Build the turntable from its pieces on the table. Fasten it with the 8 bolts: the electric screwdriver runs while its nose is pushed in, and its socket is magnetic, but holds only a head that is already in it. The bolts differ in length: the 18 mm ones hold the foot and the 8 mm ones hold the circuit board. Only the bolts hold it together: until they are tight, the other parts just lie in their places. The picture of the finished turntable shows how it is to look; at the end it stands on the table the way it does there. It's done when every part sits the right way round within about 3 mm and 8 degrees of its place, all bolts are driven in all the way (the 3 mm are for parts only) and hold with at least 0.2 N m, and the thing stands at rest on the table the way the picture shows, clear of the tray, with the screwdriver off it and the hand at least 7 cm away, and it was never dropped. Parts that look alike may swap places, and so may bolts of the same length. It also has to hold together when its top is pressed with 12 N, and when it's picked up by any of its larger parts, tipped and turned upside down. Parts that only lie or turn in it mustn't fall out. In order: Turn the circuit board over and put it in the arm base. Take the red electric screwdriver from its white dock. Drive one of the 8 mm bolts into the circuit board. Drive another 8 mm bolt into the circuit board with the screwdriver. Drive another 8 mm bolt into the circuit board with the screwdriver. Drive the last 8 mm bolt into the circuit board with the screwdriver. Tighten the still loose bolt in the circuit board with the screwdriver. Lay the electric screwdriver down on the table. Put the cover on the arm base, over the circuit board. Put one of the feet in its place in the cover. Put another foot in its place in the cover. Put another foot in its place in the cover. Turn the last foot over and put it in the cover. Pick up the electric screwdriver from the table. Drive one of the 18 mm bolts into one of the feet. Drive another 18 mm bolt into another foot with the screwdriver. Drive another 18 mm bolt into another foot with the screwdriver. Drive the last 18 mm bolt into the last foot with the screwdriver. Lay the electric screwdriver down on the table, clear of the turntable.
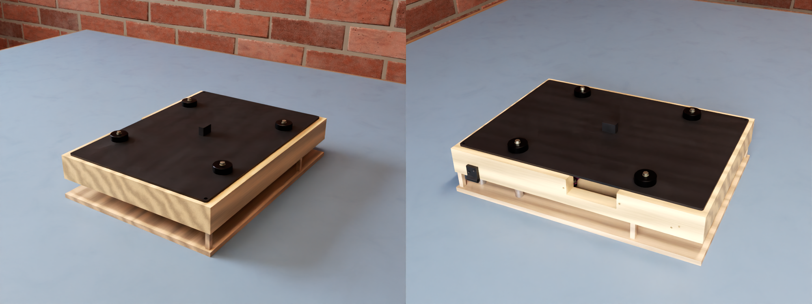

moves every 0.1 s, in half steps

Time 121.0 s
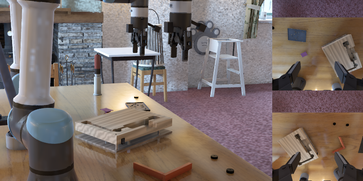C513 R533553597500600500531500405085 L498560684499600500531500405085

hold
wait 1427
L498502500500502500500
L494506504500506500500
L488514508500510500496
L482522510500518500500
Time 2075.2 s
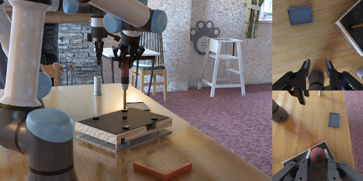C513 R485568653485588544594499533033 L455573699500600499506499400040

R500510500
hold
R500510500
hold
R500510500
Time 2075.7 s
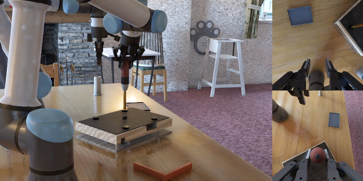C513 R485568653485588544594499533033 L455573699500600499506499400040

hold
R500510500
hold
R500510500
hold
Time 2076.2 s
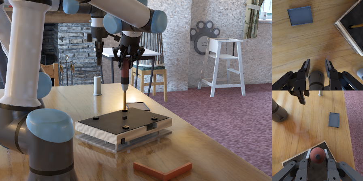C513 R485568653485588544594499534033 L455573699500600499506499400040

R500510500
hold
hold
hold
R500512500
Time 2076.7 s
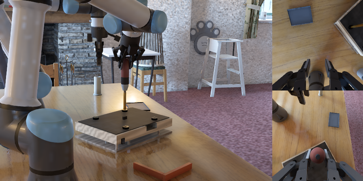C513 R485568653485588544594499533033 L455573699500600499506499400040

hold
R500510500
hold
hold
hold
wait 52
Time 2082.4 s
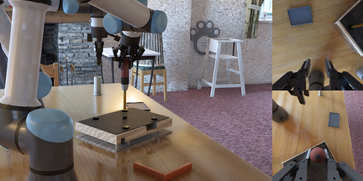C513 R485568653485588545594499533033 L455573699500600499506499400040

R500504500
R500498500
R500492500
R498488500
R500478500
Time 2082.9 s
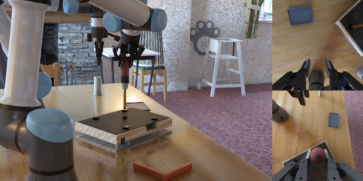C513 R485566653485588544594499533033 L455573699500600499506499400040

R500470500
R500474500
R500478500
hold
hold
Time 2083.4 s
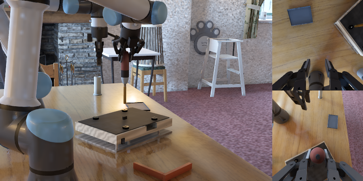C513 R485561653485588544594499533033 L455573699500600499506499400040

hold
R500498498
hold
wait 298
R502490500
R502478498500500502500
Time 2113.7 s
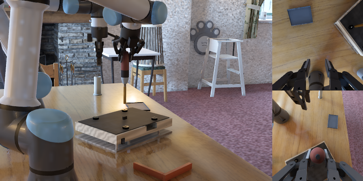C513 R485561653485588544594499533033 L455573699500600499506499400040

R510470486496504506500
R521468470490508514500
R531466457486512520500
R535468447482514522500
R539474441478516524500
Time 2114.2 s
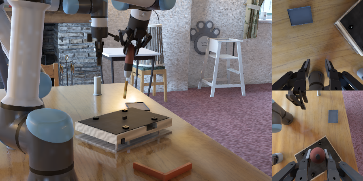C513 R491552644477590537596515524033 L455573699500600499506499400040

R543480437476516524500
R545486435476516522500
R543490437476516522500
R543494435474516522500
R545498435472516521500
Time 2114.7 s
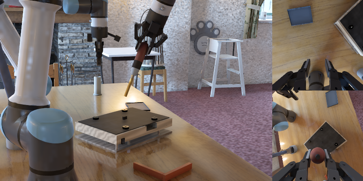C513 R503549627463590522593537503033 L455573699500600499506499400040

R543504437472516519500
R541514441472516519500
R537524447470516517500
R533534453468514515500
R529540459470514515500
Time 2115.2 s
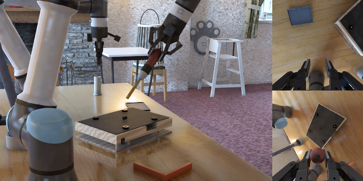C513 R514553611451587505584549478033 L455573699500600499506499400040

R527548462470514515500
R525554466468514513500
R521556468468514511500
R519560470468514511500
R516564474466514511500
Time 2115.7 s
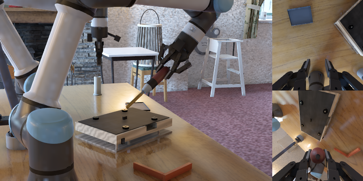C513 R520568602440579488573548452033 L455573699500600499506499400040

R514568476466512511500
R514570480466510509500
R512572480466510507500
R512572482466510505500
R512572482466510505500
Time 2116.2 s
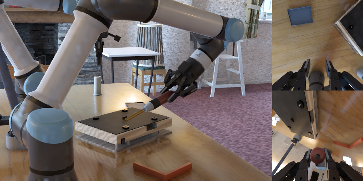C513 R524588596432568471564534431033 L455573699500600499506499400040

R512574482466510505500
R512574482466508503500
R510572482464506503500
R508574482466506503500
R508576484468504501500
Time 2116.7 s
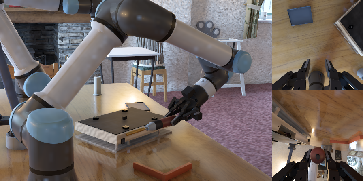C513 R527609591428554457557511418033 L455573699500600499506499400040

R508570488476502500500
R506560492486502500500
R504544498494502500500
R500532498
R500518500
